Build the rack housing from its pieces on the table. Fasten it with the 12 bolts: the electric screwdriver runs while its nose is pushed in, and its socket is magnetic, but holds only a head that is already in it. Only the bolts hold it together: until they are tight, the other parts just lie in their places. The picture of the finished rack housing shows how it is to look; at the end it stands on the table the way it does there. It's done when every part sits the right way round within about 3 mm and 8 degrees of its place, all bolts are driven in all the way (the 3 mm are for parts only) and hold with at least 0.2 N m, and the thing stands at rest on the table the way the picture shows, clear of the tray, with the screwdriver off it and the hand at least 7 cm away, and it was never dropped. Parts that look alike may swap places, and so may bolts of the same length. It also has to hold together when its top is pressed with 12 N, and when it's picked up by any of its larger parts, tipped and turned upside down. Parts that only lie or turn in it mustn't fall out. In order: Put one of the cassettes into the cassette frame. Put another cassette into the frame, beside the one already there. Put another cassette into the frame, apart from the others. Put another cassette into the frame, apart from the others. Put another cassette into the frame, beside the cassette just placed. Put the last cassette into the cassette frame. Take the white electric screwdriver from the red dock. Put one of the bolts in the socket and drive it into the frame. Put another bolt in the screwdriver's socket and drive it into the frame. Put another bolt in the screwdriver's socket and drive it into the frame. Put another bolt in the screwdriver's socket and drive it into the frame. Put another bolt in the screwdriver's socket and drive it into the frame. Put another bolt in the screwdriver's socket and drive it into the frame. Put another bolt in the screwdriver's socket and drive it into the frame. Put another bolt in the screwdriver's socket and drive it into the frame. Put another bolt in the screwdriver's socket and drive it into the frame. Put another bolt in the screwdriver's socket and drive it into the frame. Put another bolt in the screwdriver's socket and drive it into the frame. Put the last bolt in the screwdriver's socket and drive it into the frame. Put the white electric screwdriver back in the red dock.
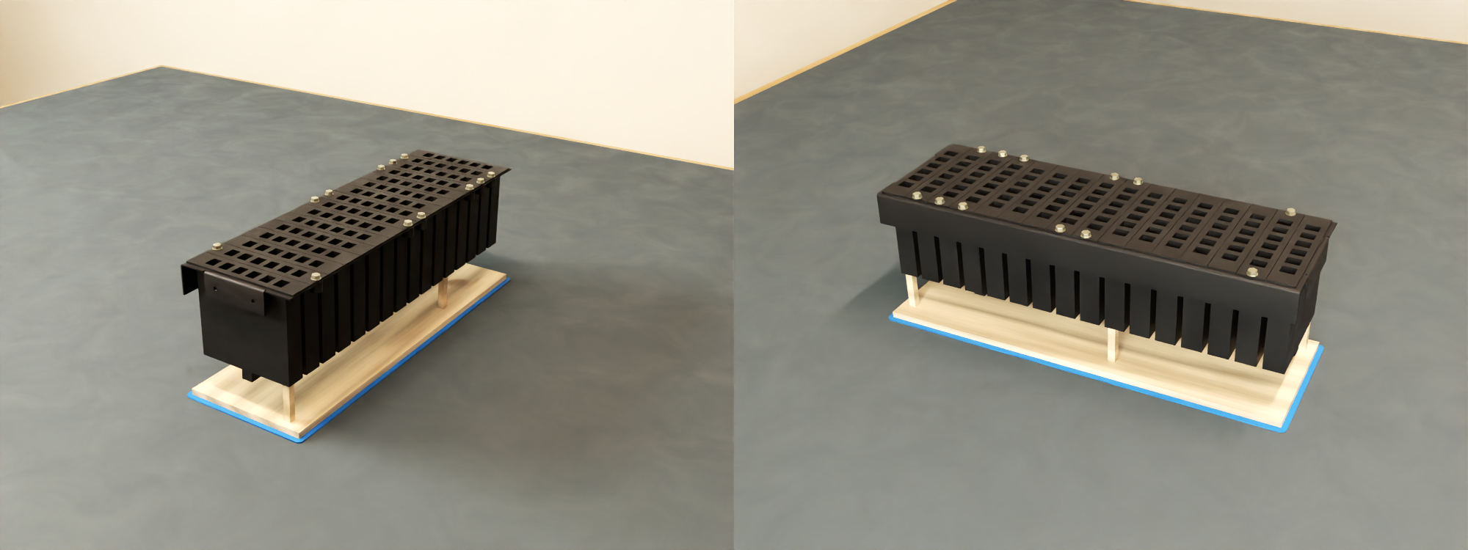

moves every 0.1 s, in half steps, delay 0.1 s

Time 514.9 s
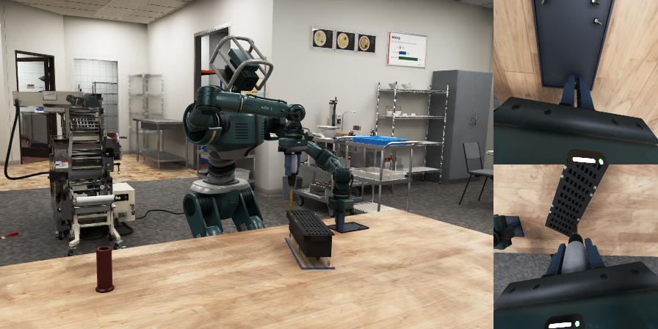C508 R542562637499600499430498429035e468497624 L594623677500600499537499407007e592562752

R498514500
hold
hold
R498510498
hold
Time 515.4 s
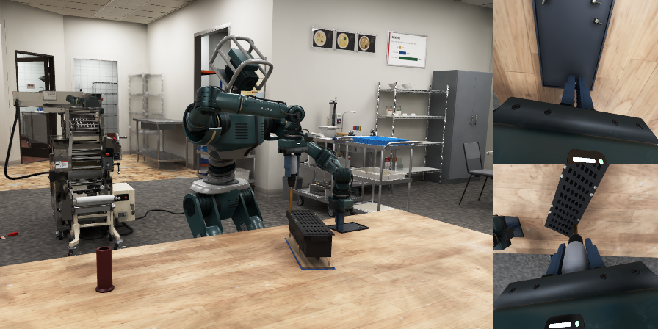C508 R541563637499600499430499429035e468497624 L594623677500600499537499407006e592562752

hold
R498512500
hold
hold
hold
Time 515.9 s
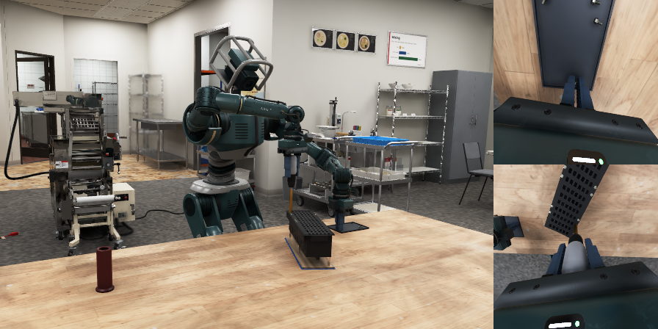C508 R541563637500600499430499429035e468498623 L594623677500600499537499407006e592562752

hold
R498512500
hold
hold
R498512500
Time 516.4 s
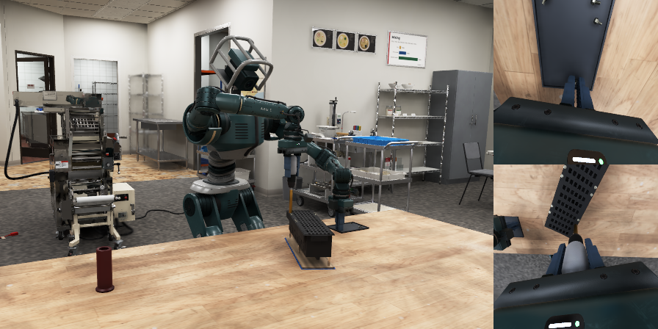C508 R541563637500600499430499429035e468498623 L594623677500600499537499407006e592562752

hold
R498512500
hold
hold
R498512500
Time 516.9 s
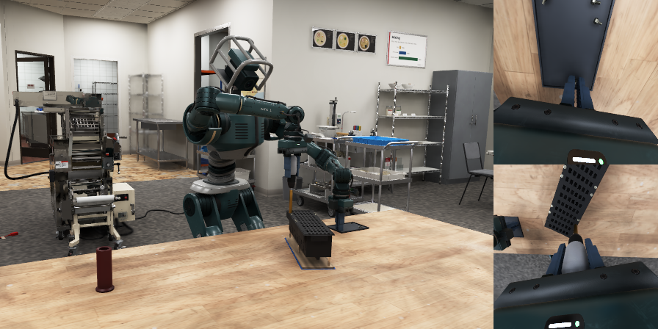C508 R541563637500600499430499429035e468498623 L594623677500600499537499407006e592562752

hold
hold
hold
hold
hold
